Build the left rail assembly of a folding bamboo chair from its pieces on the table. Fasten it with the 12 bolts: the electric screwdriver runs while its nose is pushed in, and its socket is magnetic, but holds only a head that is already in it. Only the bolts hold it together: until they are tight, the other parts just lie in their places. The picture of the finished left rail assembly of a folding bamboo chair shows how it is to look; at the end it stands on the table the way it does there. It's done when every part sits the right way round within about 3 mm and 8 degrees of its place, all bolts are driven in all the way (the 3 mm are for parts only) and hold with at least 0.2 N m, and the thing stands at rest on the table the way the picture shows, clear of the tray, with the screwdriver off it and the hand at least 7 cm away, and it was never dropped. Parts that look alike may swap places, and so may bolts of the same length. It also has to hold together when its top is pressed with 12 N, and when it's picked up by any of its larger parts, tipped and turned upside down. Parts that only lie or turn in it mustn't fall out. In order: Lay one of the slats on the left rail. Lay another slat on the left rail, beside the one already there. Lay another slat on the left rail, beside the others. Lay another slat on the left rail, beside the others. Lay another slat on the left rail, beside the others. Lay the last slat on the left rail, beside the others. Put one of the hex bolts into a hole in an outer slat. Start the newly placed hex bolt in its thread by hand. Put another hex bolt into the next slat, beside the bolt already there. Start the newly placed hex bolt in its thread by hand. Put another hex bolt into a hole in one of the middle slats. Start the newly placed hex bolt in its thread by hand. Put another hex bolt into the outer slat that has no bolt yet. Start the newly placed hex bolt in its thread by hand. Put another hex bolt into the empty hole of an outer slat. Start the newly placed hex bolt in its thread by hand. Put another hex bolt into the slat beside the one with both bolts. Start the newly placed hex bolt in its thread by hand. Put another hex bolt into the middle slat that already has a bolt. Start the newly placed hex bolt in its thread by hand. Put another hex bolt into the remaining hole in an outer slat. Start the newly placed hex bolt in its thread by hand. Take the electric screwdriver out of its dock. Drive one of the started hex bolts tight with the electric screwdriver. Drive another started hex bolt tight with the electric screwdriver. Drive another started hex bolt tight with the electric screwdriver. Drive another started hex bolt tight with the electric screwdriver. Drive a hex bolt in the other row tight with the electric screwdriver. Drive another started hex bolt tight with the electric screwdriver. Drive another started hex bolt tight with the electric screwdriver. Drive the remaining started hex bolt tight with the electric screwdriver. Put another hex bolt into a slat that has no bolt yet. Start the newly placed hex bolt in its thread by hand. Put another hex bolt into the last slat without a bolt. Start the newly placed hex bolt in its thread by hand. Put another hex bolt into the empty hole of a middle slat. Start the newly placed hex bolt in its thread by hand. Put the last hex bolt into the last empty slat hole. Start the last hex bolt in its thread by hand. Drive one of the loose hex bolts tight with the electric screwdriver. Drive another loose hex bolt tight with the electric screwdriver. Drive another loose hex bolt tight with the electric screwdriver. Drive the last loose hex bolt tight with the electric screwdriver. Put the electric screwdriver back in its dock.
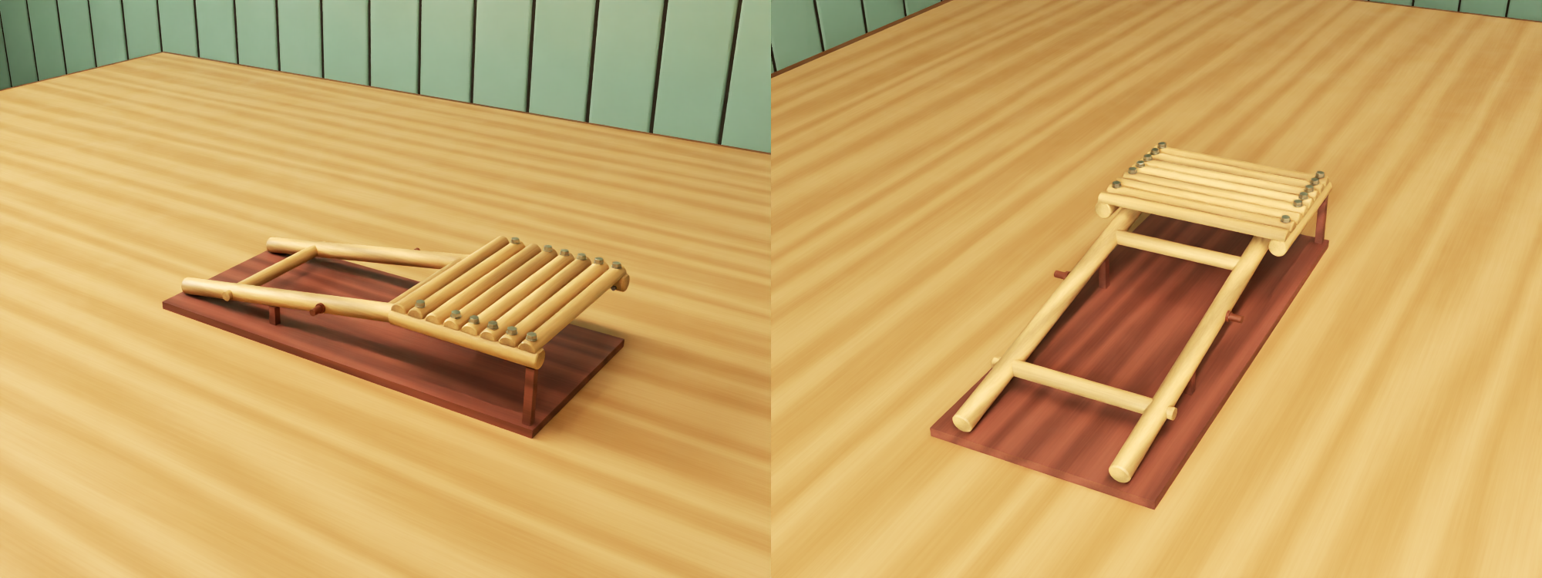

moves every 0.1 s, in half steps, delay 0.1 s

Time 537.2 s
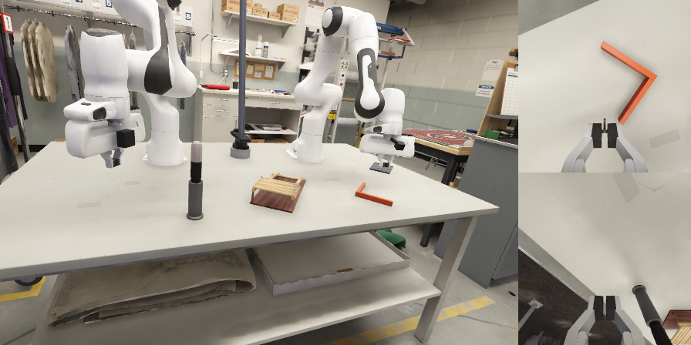C519 R418560410500600501528499596003e406444507 L628573504499596472400500503006e587441579

L455498453510524499500e461508472
L460496457508520499500e455508473
L455496453510524497500e451512471
L442500443513532495500e446518464
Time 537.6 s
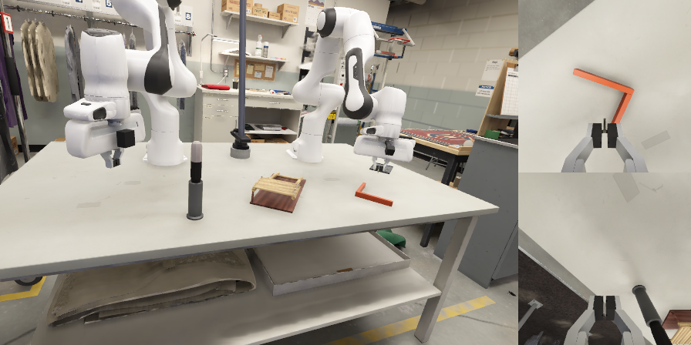C519 R418560410500600501528499596003e406444507 L617572493495598481402500522006e580443573

L428500436515536492500e440522461
L421500435517538490500e436526463
L412498438517540488500
L408500440517542488500e437532469
